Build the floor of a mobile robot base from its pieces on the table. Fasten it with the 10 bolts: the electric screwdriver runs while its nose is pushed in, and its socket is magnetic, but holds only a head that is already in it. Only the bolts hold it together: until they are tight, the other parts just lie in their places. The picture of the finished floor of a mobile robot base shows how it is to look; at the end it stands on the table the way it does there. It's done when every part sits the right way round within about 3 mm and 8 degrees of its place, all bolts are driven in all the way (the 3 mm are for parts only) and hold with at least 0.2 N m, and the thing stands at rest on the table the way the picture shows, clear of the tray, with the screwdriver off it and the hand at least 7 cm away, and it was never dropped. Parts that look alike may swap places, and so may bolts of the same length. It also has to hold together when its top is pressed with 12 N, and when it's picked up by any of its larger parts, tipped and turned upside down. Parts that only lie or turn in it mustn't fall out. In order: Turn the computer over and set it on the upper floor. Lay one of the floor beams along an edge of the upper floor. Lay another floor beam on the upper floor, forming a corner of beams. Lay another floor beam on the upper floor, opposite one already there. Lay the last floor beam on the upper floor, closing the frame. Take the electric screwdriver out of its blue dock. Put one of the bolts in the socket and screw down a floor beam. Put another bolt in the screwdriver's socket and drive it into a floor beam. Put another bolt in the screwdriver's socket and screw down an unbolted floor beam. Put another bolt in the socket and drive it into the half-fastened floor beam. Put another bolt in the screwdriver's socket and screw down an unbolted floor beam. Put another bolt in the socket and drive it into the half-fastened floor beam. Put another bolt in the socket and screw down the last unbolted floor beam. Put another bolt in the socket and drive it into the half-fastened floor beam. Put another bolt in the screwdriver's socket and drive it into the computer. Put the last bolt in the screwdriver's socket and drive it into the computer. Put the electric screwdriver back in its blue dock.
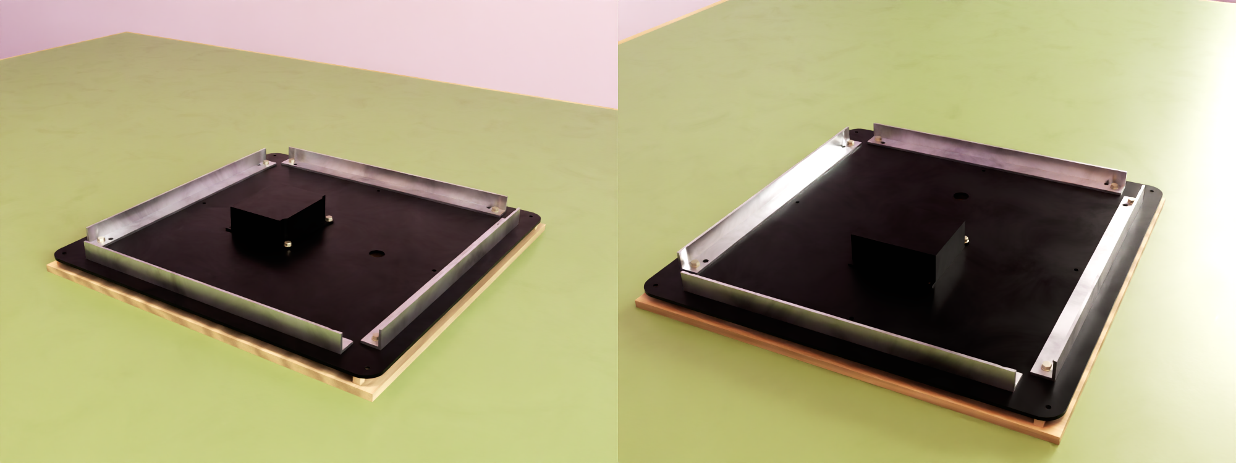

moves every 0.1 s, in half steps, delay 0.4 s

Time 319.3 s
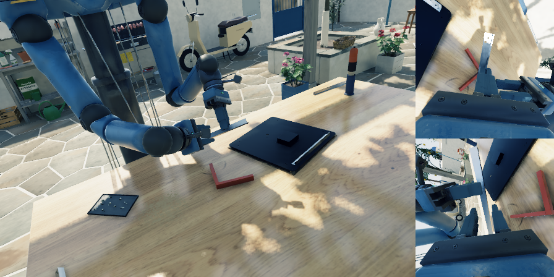C529 R482604436550541576519581444033e392579444 L497604441515577438449452428001e446600531

hold
hold
hold
hold
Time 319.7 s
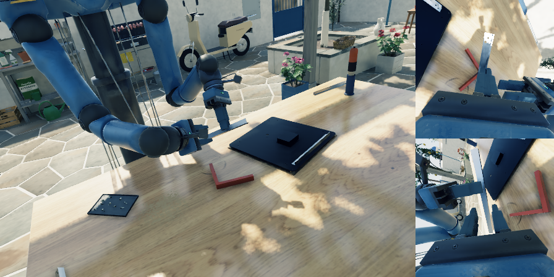C529 R481603435550541576519581444033e392579444 L497604441515577438449452428001e446600531

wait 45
L507502508501494504500
L516506520503486508500
L531510538504470516500
L546516556504454524500
L556520567506444528500
L563524573507436531500
L566524578508432533500
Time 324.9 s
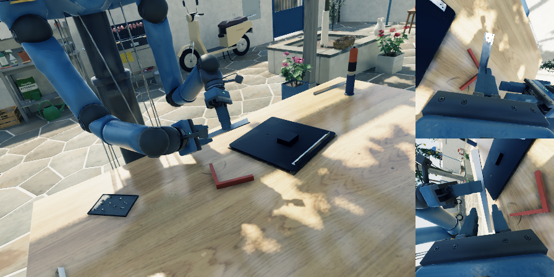C529 R481603435550541576519581444033e392579444 L498605443516578440455451425001e446600532

L570524581507432531500
L568526582506430530500
L566526582506430528500
L564526583505430526500
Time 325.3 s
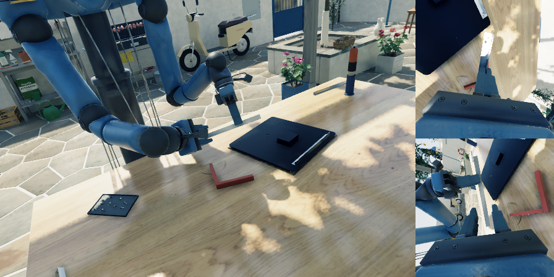C529 R481603436550541576519581444033e392579444 L510609458521584450499449414001e446600532

L563526581505428526500
L563524579505428526500
L564522577504428524500
L564522577506426521500
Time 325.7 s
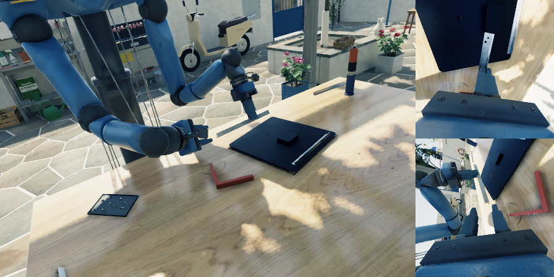C529 R481603435550541576519581444033e392579444 L525615476523591466554459427001e451600531

L562522578506426521500
L560520578505428519500
L559518576507428519500
L561520576507426519500
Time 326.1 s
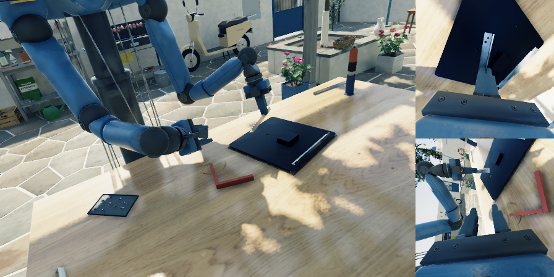C529 R481603435550541576519581444033e392579444 L541621496518597482594477474001e463598529

L563522573506428517500
L552530562507440512500
L536536547505454509500
L518534525504472505500
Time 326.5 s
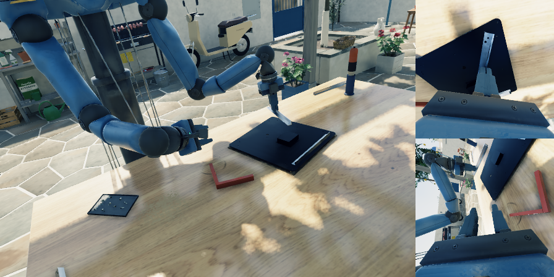C529 R481603436550541576519581444033e392579444 L555626513509599494596493529001e477593530

L505526509
L500514500500498500500
hold
hold
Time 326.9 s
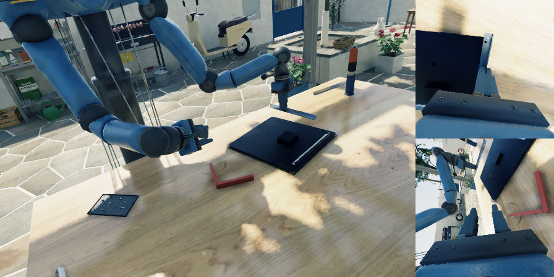C529 R481603436550541576519581444033e392579444 L565634526500600500576500565001e486589532

hold
hold
hold
hold
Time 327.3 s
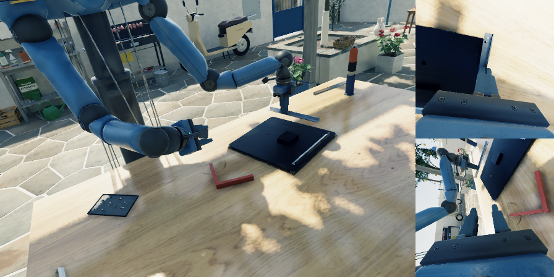C529 R481603435550541576519581444033e392579444 L565636526500600500574500567001e486589532

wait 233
L504502492
L509504484
L511506471
L512510462
L513512459
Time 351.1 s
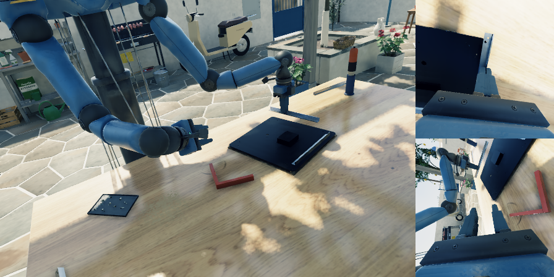C529 R481603436550541576519581444033e392579444 L565636526500600500574500567001e486589532

L513514466
L508520480
L502522495
L497516499
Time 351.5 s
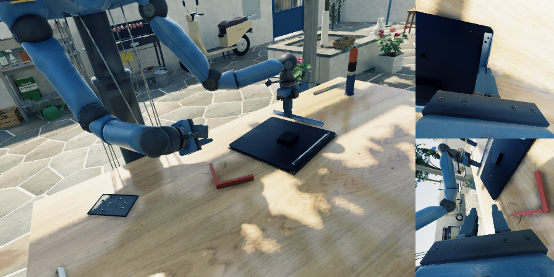C529 R481603436550541576519581444033e392579444 L568638519500600500574500567001e488588530

L497510499
L498508501
L498506501
hold
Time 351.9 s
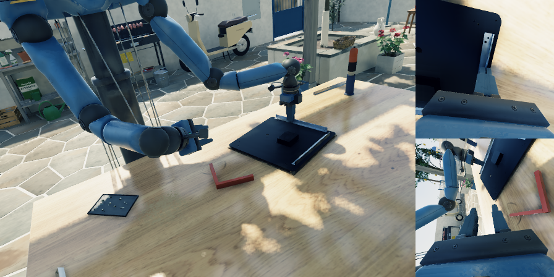C529 R481603436550541576519581444033e392579444 L569643515500600500574500567001e490586528

hold
L499504503500500500500
hold
hold
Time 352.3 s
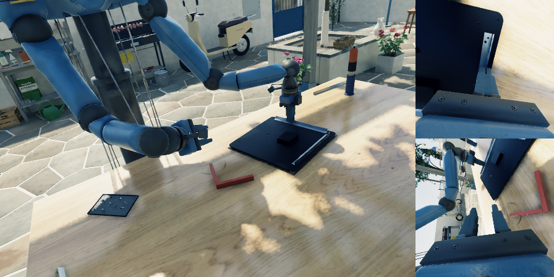C529 R481603435550541576519581444033e392579444 L569644515500600500574500567001e490587528

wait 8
L499504503500500500514
hold
hold
hold
hold
hold
hold
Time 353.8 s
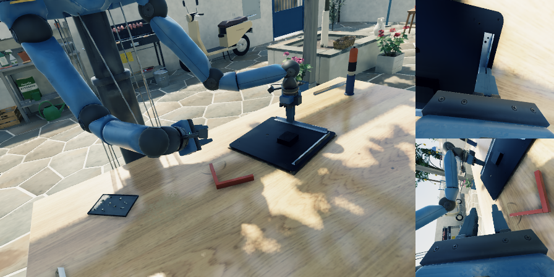C529 R481603435550541576519581444033e392579444 L569644515500600500574500567005e490587528

L500498500
hold
hold
hold
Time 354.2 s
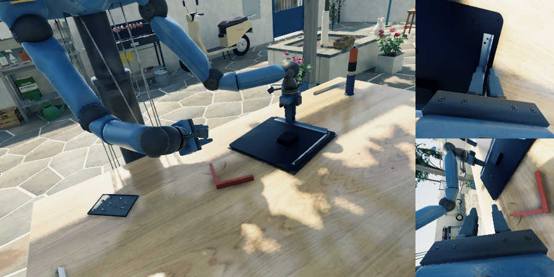C529 R481603436550541576519581444033e392579444 L569645515500600500574500567015e490587528

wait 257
L500498500
R495502493495498498500 L500490500
R488504485489496493500 L500480500
R475510466476492485500 L500464500
R461520450465488479500 L499448498500498500500
R448524438454484474500 L497434492495488493500
R440526428447480472500 L495428487489474483500
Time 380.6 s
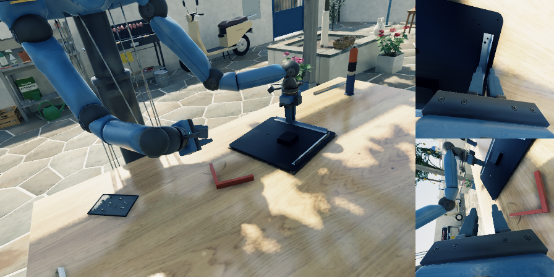C529 R480603434549543576521579442033e392579444 L569643515500600500574500567015e490587528

R439524424446476475500 L491432480484460474500
R437524425447472477500 L488440472480450469500
R436522428448470480500 L492448471480448467500
R434520428449468482500 L496454476483452470500
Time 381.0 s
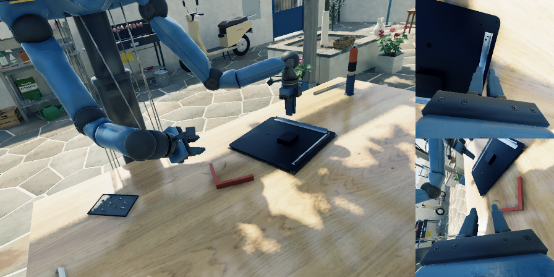C529 R471608422551555566540554425033e386581442 L569631514505600497569498572015e487588528

R434520428450466486500 L496466484486466478500
R432520431454466489500 L497480491491480486500
R429516432455464493500 L499490496495488493500
R427514433456462495500
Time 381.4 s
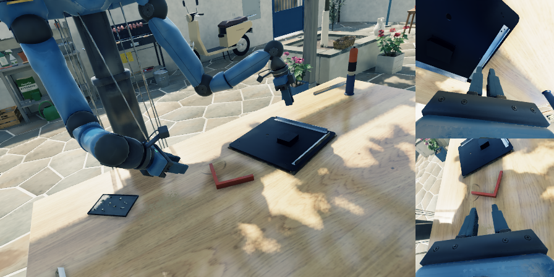C529 R457613406549570552563513423033e380582439 L567618508531595490538497593015e476594529

R425512434459460498500
R423512434460460502500
R423510434463458503500
R422510437465458504500
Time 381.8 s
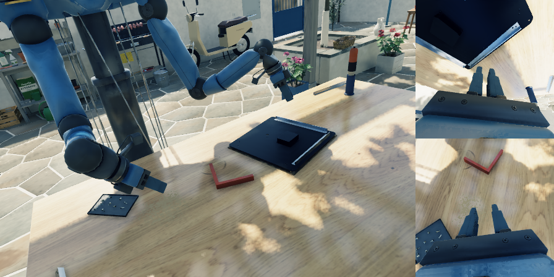C529 R443617392544581539579486440033e376582437 L566614506541591490524500597015e472595529

R421510439467458508500
R419512440470456511500
R417510441472454512500
R416510443475454513500
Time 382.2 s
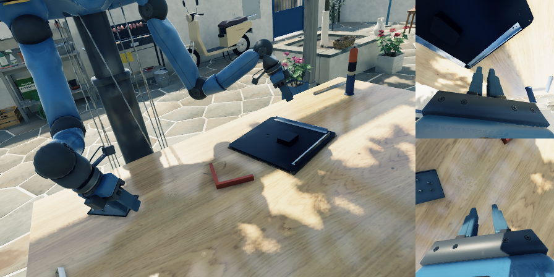C529 R424620375533591524594472479033e371581432 L566614506541591490524500597015e472595529

R414506444478456516500
R413504447482456519500
R420502455485458518500
R429500464488464515494
